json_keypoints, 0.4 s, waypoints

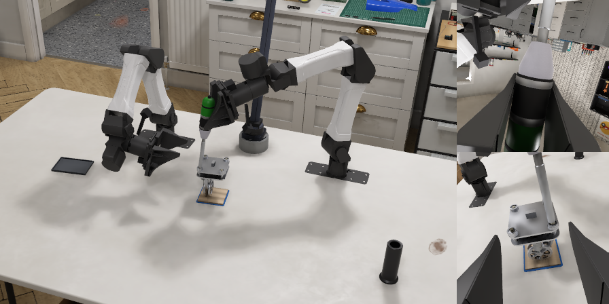R 339 -123 165, -11 97 -22, 99 11 1, 75. L 346 -41 262, 60 -74 -30, 77 63 0, 36. Camera 1810 527 1150, -80 -27 -53, -33 94 2
{"right": {"points": [352.0, -239.5, 191.8, 292.1, -128.5, 164.8, 386.0, -118.0, 165.4]}, "left": {"points": [273.4, 48.2, 297.7, 367.1, -23.0, 261.4, 324.1, -58.1, 261.6]}}

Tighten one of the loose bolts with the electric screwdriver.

{"right": {"points": [352.1, -239.6, 191.9, 292.2, -128.6, 165.0, 386.1, -118.0, 165.6]}, "left": {"points": [278.4, 40.7, 302.9, 367.7, -31.8, 261.9, 332.6, -60.8, 262.0]}}
